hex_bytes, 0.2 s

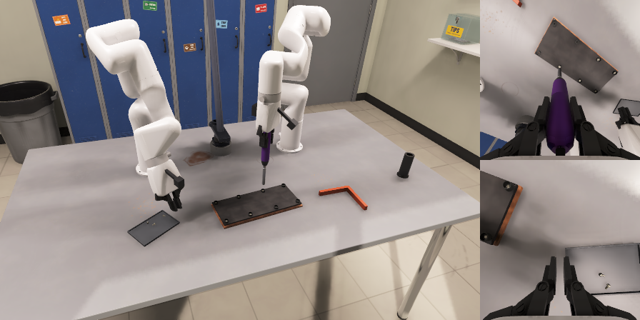R -211 751 898, 35 88 -32, -70 2 -71, 11. L 105 566 1036, 0 100 0, -53 0 -85, 30. Camera 816, 1 54 84, 100 -2 0

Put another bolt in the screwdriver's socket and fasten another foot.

74D9F57A870E81897FE0D8017FF800800800800FFF
